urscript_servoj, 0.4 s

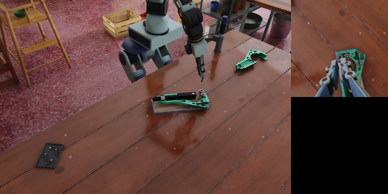R joints 59 26 41 106 -2 48 -83, 496 -145 164, 19 21 -96, 88 -47 7, 8. Torso joints 280. Base. Camera 1044 -971 880, -56 48 -68, 66 76 0
servoj([1.0240, 0.4573, 0.7087, 1.8535, -0.0297, 0.8306, -1.4466])
rq_move(240)
set_torso([0.280])
set_base([0.000, 0.000, 0.0000])

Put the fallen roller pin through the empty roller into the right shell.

servoj([1.0964, 0.5818, 0.7241, 1.8582, 0.0616, 0.7716, -1.5083])
rq_move(255)
